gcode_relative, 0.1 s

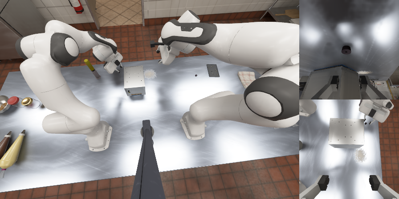R 429 -127 329, 2 50 -87, 100 1 3, 76. L 580 195 62, -27 -48 -84, 87 -50 0, 38. Camera -102 -6 889, 39 -4 -92, -11 -99 0

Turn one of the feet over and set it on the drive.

T2 G91 G1 X0.2 Y2.0 Z-2.0
